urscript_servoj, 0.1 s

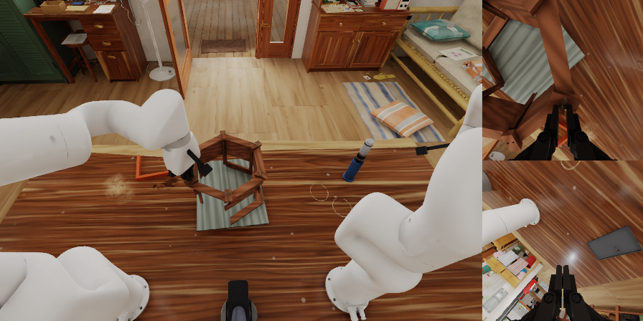R joints -51 -4 6 118 -10 96 -81, 251 -587 247, -48 23 -84, 48 -74 -48, 2. L joints 40 -22 -9 141 -4 61 -94, 365 151 214, 0 0 -100, -79 62 0, 11. Camera -83 -3 804, 64 -2 -77, -4 -100 0
servoj([-0.8967, -0.0664, 0.1028, 2.0588, -0.1762, 1.6807, -1.4140]) # right
rq_move(250) # right
servoj([0.7064, -0.3829, -0.1604, 2.4555, -0.0704, 1.0669, -1.6422]) # left
rq_move(223) # left

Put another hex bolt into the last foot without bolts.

servoj([-0.8516, -0.0299, 0.1479, 1.9864, -0.1343, 1.8353, -1.1909]) # right
rq_move(255) # right
servoj([0.7047, -0.3920, -0.1570, 2.4364, -0.0694, 1.0951, -1.6337]) # left
